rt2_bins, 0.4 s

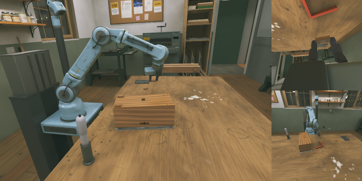R 595 165 194, -14 39 -91, -94 -33 0, 32. Base. Camera 664 -789 479, -20 91 -35, 98 19 -5

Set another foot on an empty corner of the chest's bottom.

0 167 64 128 128 128 109 255 128 128 128
